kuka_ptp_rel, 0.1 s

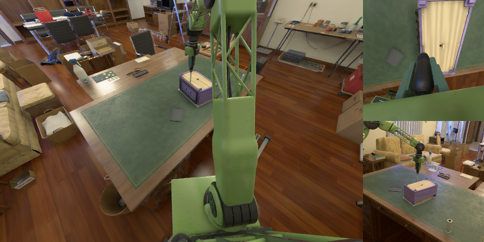R joints -2 36 85 0 59 140, 920 32 296, 0 0 -100, 67 -74 0, 30. Torso joints 580. Base. Head -5 50. Camera 17 188 737, 64 -6 -77, -9 -100 0

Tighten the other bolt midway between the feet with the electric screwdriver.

PTP_REL {A1 0.00, A2 0.05, A3 0.08, A4 0.00, A5 -0.12, A6 0.00}
GRIP(19.8)
